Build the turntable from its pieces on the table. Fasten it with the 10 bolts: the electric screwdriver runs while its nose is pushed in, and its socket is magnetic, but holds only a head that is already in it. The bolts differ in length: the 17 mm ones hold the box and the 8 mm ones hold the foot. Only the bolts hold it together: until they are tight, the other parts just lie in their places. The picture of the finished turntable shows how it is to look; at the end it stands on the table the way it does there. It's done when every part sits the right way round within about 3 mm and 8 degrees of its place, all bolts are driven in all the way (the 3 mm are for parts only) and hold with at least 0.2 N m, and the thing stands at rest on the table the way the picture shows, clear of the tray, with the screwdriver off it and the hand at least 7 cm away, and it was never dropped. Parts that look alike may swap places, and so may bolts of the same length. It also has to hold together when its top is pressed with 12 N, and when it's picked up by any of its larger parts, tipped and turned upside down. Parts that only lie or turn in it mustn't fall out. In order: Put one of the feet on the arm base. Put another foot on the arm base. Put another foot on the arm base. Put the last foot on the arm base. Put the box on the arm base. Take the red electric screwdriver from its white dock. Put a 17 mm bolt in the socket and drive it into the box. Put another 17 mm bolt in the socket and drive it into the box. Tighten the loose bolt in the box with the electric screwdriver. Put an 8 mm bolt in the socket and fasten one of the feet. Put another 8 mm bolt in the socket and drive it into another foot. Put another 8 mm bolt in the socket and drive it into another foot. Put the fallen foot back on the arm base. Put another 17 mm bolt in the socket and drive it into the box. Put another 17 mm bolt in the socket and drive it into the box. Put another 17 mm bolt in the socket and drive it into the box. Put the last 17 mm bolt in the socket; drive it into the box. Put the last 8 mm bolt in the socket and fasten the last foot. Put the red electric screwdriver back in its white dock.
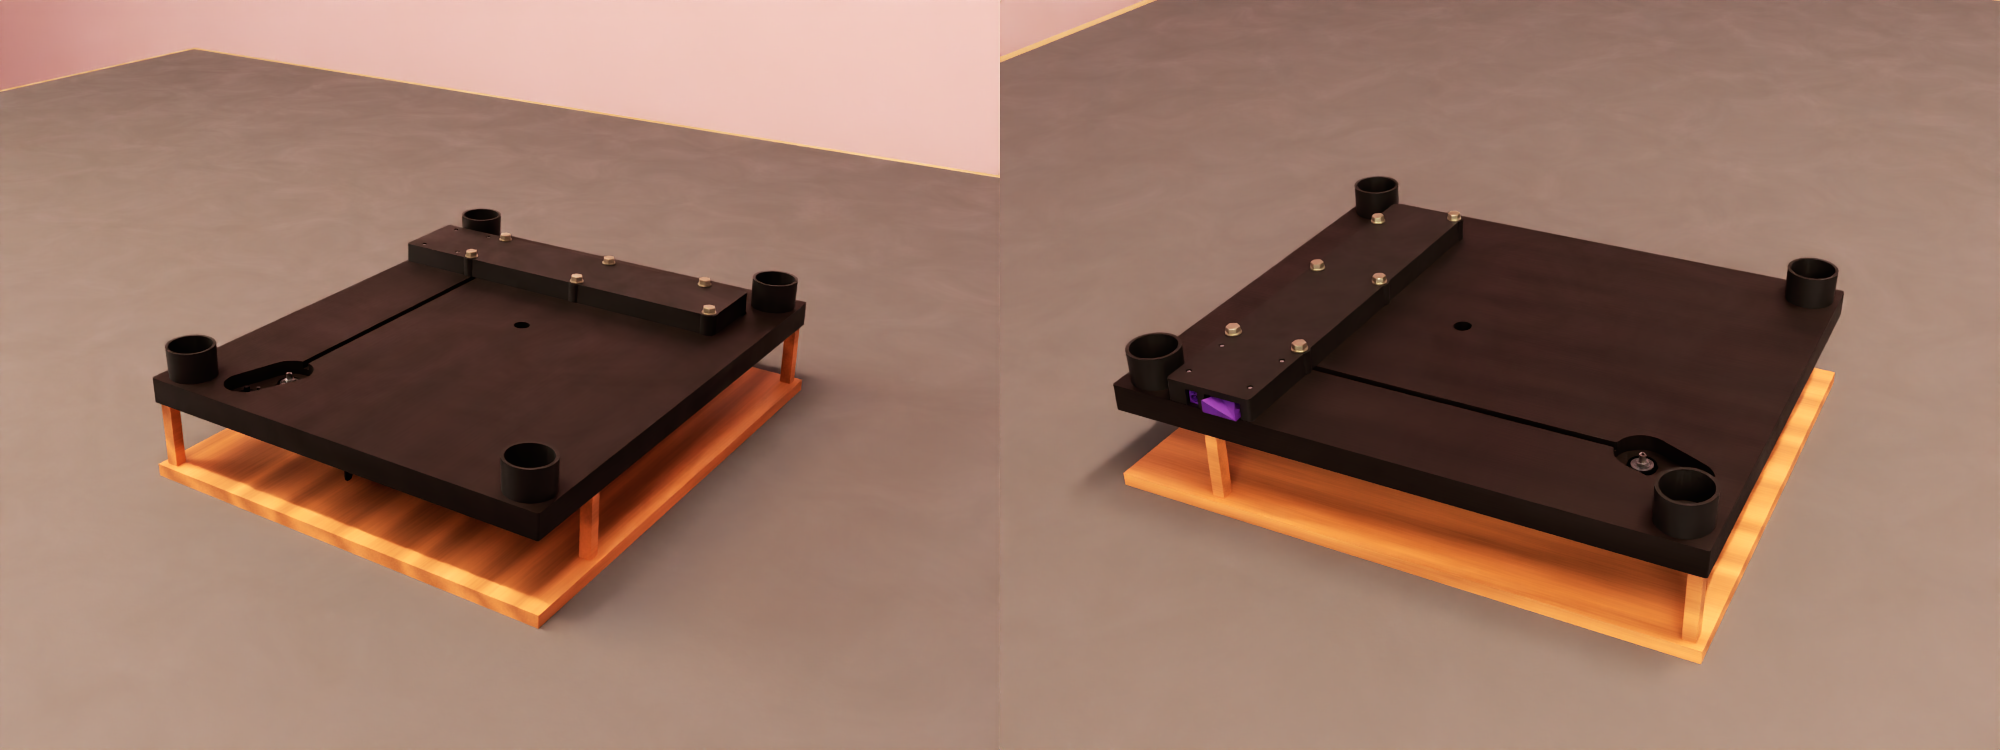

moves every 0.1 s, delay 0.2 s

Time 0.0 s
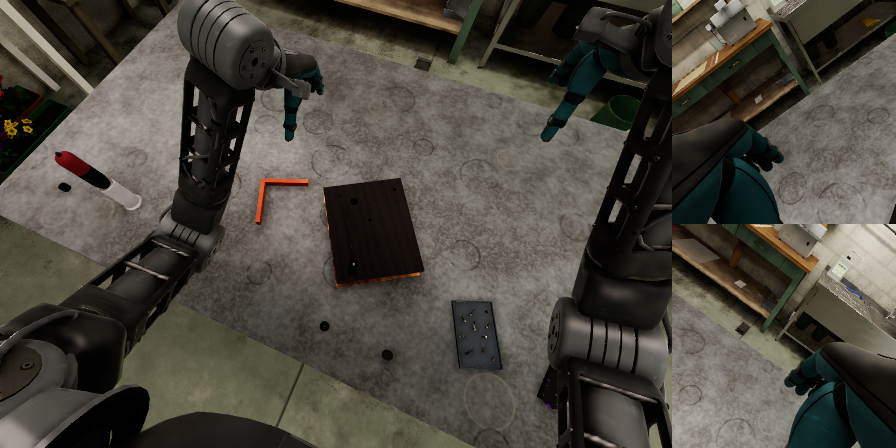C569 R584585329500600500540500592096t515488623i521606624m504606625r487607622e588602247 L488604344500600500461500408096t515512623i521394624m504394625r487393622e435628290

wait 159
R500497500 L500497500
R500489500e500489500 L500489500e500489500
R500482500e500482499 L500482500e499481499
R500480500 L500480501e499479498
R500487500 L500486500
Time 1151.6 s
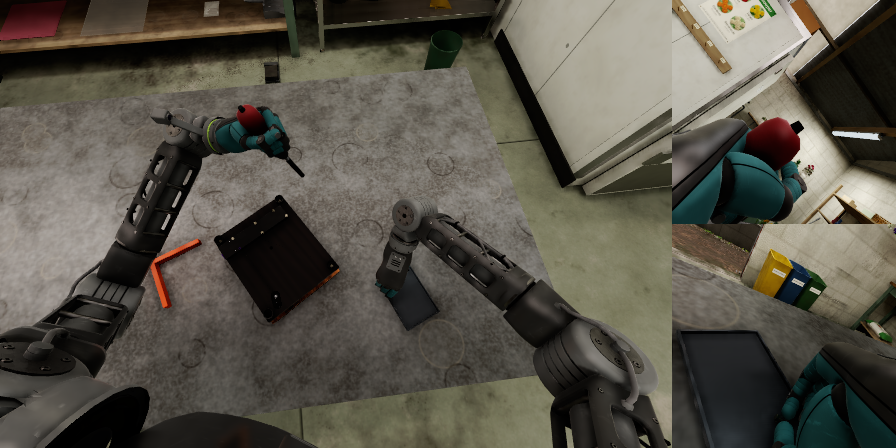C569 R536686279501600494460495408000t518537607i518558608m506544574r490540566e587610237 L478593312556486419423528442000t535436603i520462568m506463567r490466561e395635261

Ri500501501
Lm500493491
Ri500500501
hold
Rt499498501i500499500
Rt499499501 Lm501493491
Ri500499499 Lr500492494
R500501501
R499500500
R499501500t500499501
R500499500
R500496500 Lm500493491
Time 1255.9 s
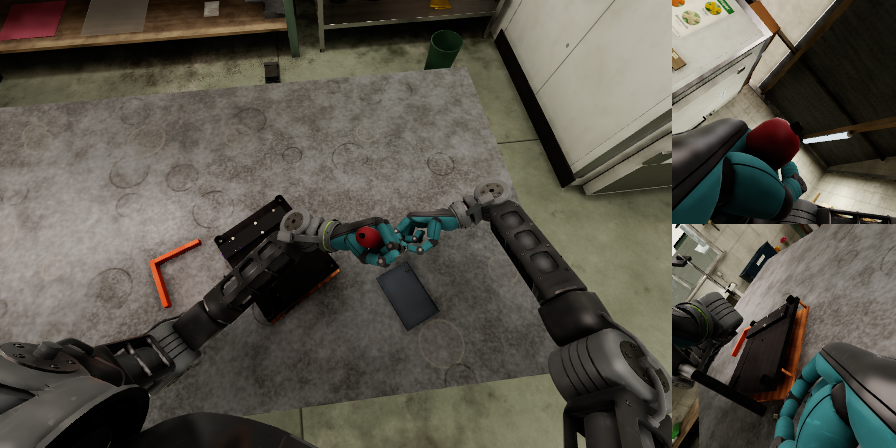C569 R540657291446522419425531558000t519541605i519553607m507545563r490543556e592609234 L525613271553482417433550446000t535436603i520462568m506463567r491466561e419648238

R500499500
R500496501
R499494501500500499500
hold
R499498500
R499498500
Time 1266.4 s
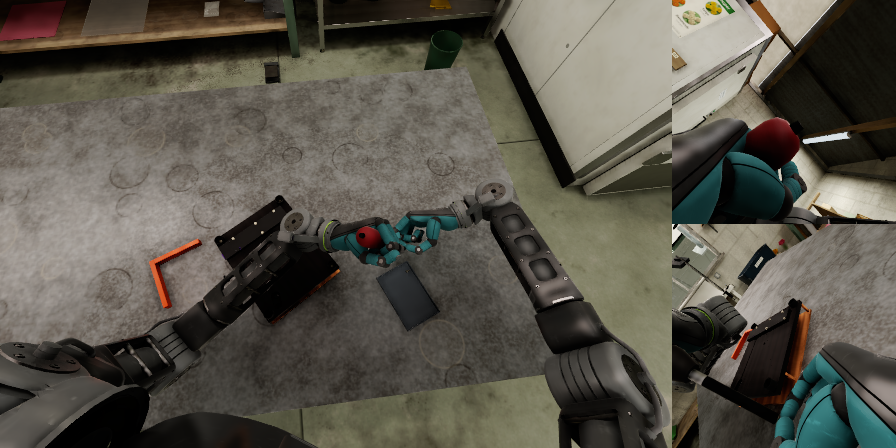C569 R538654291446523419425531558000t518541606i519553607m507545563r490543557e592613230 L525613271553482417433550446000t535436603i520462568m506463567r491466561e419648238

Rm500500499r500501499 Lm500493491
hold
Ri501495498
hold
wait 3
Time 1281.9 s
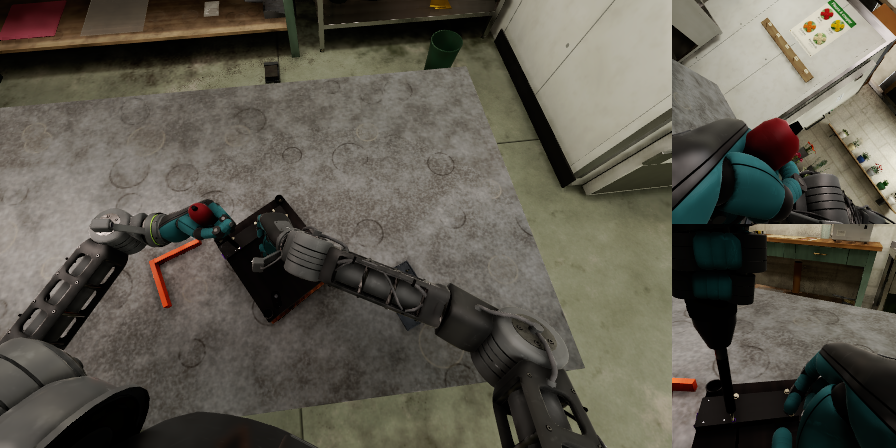C569 R456662299452587488477500597007t518531606i518563608m506544574r490540566e568618242 L454623288583498444444500417000t535436603i520462568m506463567r490466561e370617211

L499500498
L498500499
L498500500
L499500502
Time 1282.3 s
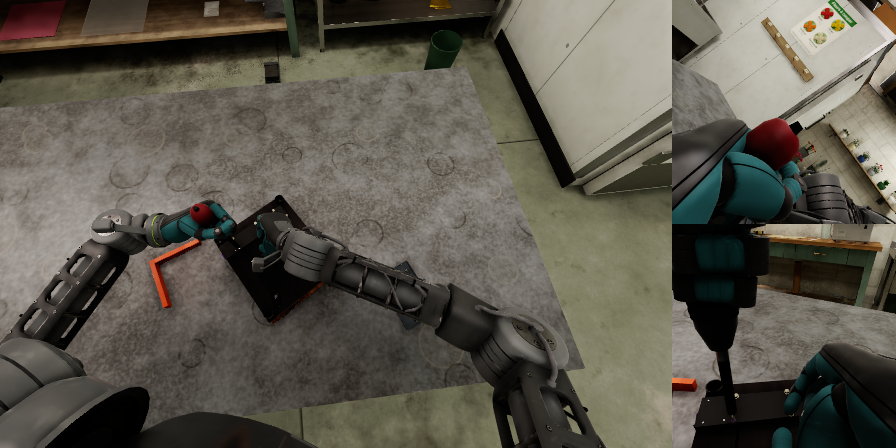C569 R456662299452587488477500597007t518531606i518563608m506544574r490540566e568618242 L454623288583499444444500417000t535436603i520462568m505463567r490466561e370617211

L500500502
L501501502
L501501501
L501500499
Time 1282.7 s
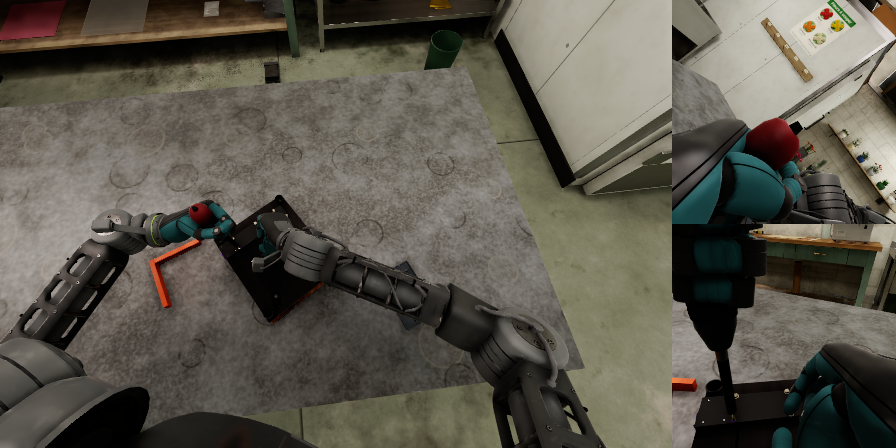C569 R456662299452587488477500597007t518531606i518563608m506544574r490540566e568618242 L453623288583498444444500417000t535436603i520462568m505463567r490466561e370618211

hold
L499500499
L499501500
hold
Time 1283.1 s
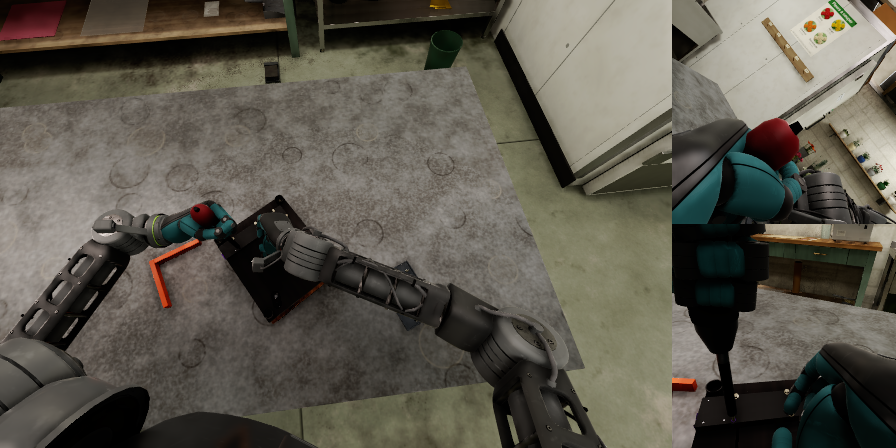C569 R456662299452587488477500597007t518531606i518563608m506544574r490540566e568618242 L454624288583498444444500417000t535436603i520462568m505463567r490466561e370618211

hold
Lr500491493
L500500501
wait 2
Lm499493490
Le542536485
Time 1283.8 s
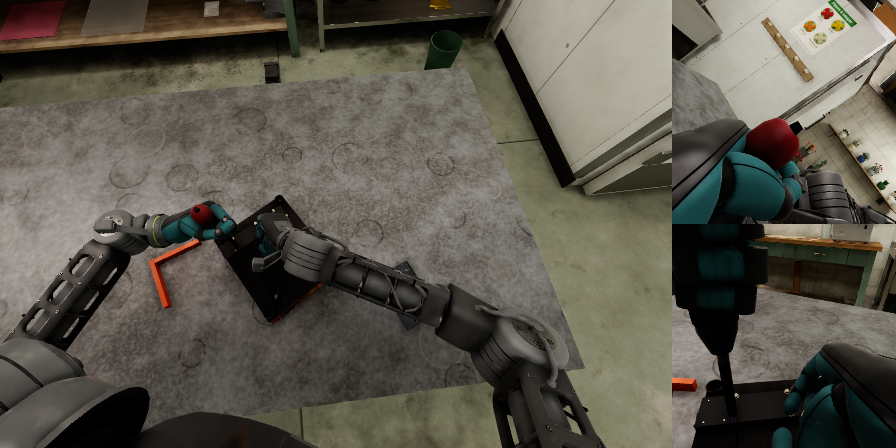C569 R456662299452587488477500597007t518531606i518563608m506544574r490540566e568618242 L454624288583498444444500417000t535436603i520462568m506463567r491466561e370618211

hold
Lm500493490
hold
L497500501
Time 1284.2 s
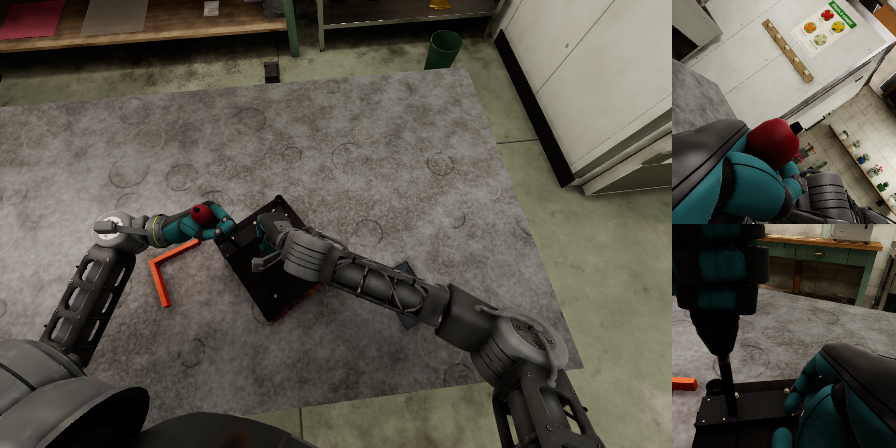C569 R456662299452587488477500597007t518531606i518563608m506544574r490540566e567618242 L454625288583498444444500417000t535436603i520462568m505463567r491466561e381627207

L500502500
L501503500
hold
L499501501m501493490
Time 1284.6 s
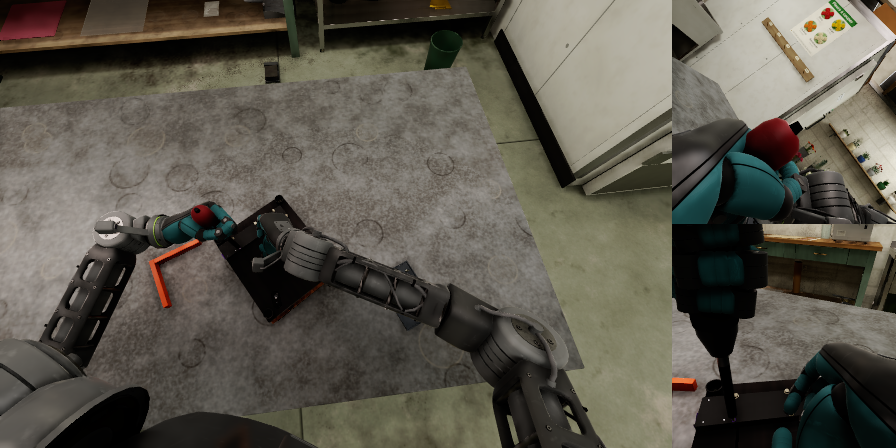C569 R456662299452587488477500597007t518531606i518563608m506544574r490540566e568618242 L454625288583498444444500417000t535436603i520462568m505463568r491466561e381627207

hold
L500501500
L499499500
Lr499492493
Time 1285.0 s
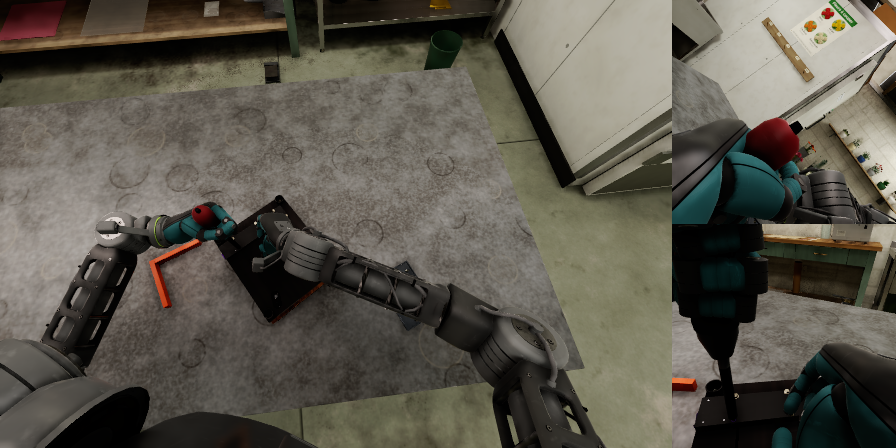C569 R456662299452587488477500597007t518531606i518563608m506544574r490540566e568618241 L454626288583498444444500417000t535436603i520462568m506463568r491466561e381627207

Lm500493490
hold
hold
hold
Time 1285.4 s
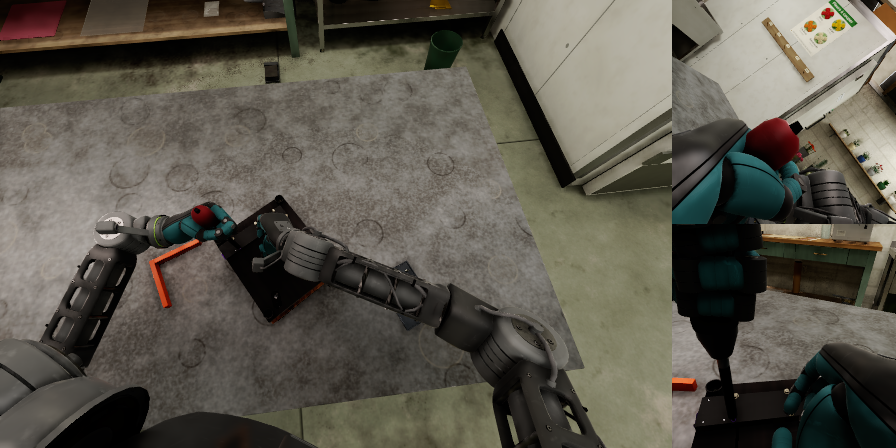C569 R456662299452587488477500597007t518531606i518563608m506544574r490540566e568618241 L453626288583498444444500417000t535436603i520462568m506463568r491466561e381627207

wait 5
L500500500500500500500
L500501501
L500502501500500500500
L500503500
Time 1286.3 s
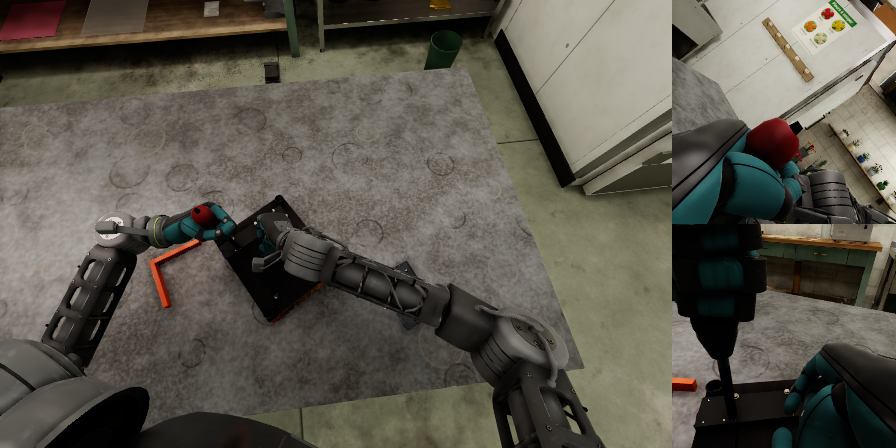C569 R456662299452587488477500597007t518531606i518563608m506544574r490540566e568618241 L453626288583498444444500417000t535436603i520462568m506463568r491466561e382628207

L500504500
L500503500499500499500
L500503500
hold
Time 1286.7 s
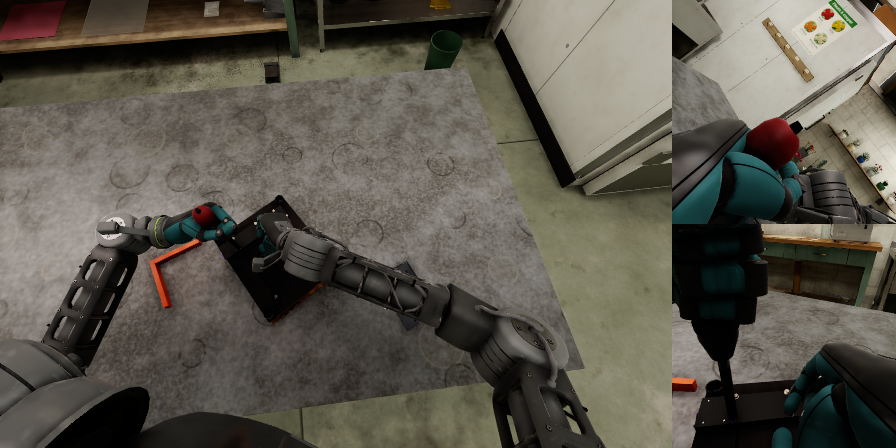C569 R456662299452587488477500597007t518531606i518563608m506544574r490540566e568618241 L453626288583498444444500417000t535436603i520462568m506463568r491466561e382628207

L500503499
L500503499
Lm499493490
hold
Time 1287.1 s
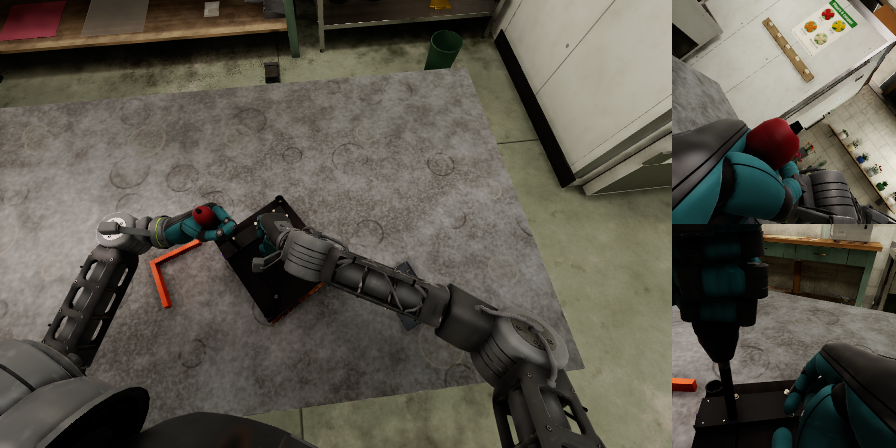C569 R456662299452587488477500597007t518531606i518563608m506544574r490540566e568618241 L454626288583497444444500417000t535436603i520462568m506463568r491466561e382628207

hold
Li500492489m500493490
hold
hold
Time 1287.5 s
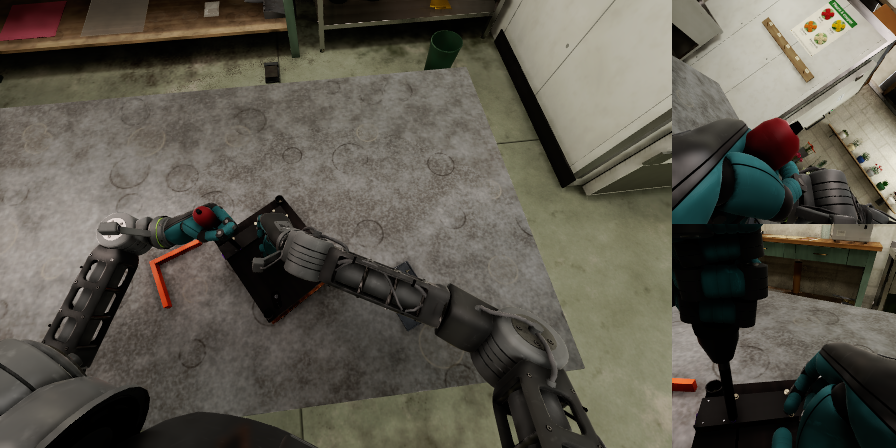C569 R456662299452587488477500597007t518531606i518563608m506544574r490540566e568618241 L454627288583498444444500417000t535436603i520462568m505463568r491466561e382628207

hold
L500503500i501492489
hold
Lr499491494
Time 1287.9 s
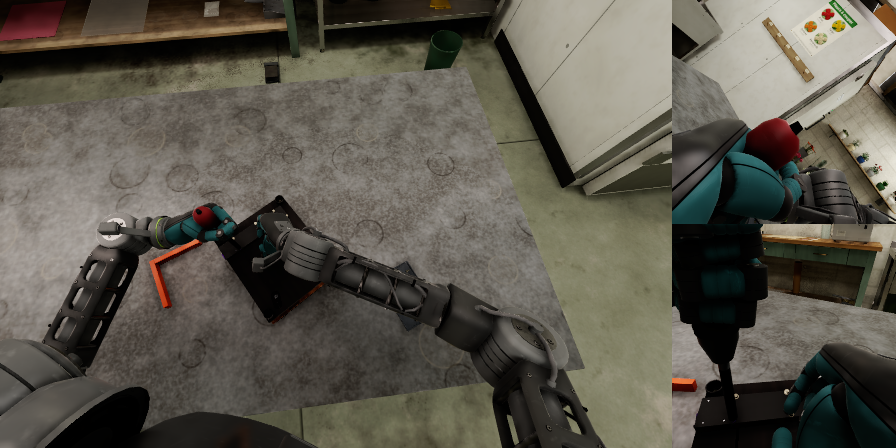C569 R456662299452587488477500597007t518531606i518563608m506544574r490540566e568618241 L454627288583498444444500417000t535436603i520462568m505463568r491466561e382628207

hold
hold
hold
Lm501493490
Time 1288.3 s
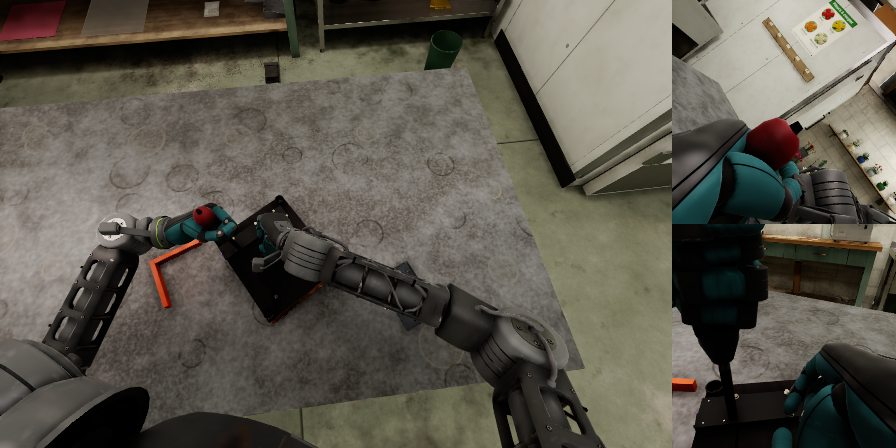C569 R456662299452587488477500597007t518531606i518563608m506544574r490540566e568618241 L454627288583498444444500417000t535436603i520462568m505463568r490466562e382628207

L500503500
Li502492489r499492493
hold
Lm500493490
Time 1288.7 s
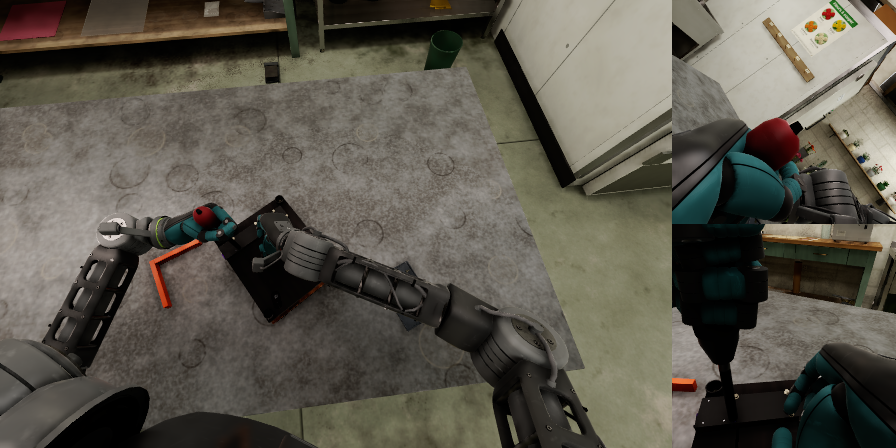C569 R456662299452587488477500597007t518531606i518563608m506544574r490540566e568618241 L454627288583498444444500417000t535436603i520462568m506463568r490466562e382628207

hold
L500503499
Li501492489
hold
